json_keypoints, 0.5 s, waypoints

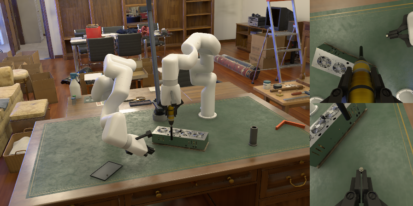R 528 -190 73, -25 77 -59, 94 5 -34, 2. L 502 -61 260, 1 -1 -100, -12 -99 1, 32. Camera 1867 -446 856, -91 20 -36, 24 97 -5
{"right": {"points": [558.0, -281.5, 144.2, 517.6, -190.1, 77.0, 538.1, -189.0, 69.7]}, "left": {"points": [501.4, -60.5, 380.3, 499.2, -87.2, 260.4, 505.5, -35.4, 260.1]}}

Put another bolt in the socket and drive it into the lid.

{"right": {"points": [542.0, -204.4, 111.6, 500.3, -98.0, 73.8, 519.5, -92.4, 73.7]}, "left": {"points": [501.5, -60.5, 381.2, 501.1, -71.2, 261.2, 503.5, -51.4, 261.1]}}
